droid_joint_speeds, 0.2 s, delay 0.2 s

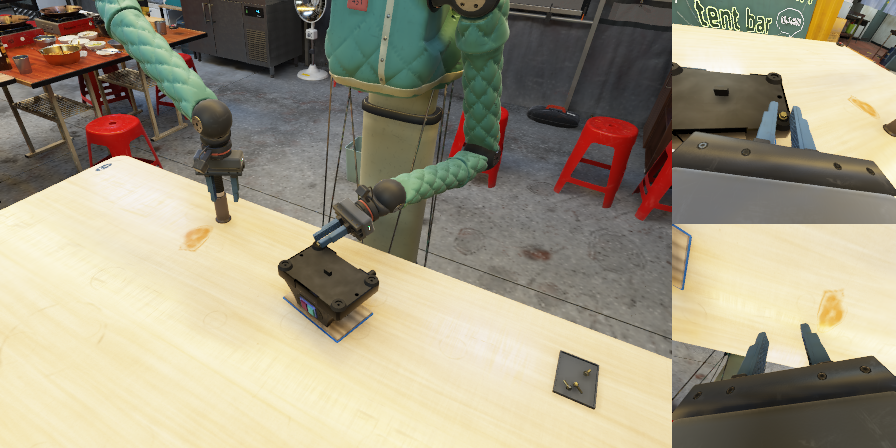R joints 90 44 -120 119 -106 64 49, 614 -165 182, 0 0 -100, 50 -87 0, 46. L joints -21 8 -11 124 -149 32 -28, 576 100 127, 84 -45 -29, -48 -88 -1, 19. Torso joints 850. Camera 1282 542 797, -70 -40 -60, -50 86 2

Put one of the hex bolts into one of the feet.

[0.00, 0.00, 0.00, 0.00, 0.00, 0.00, 0.00, 0.58, -0.02, 0.01, 0.01, 0.04, 0.01, 0.01, 0.00, 0.83, 0.000]
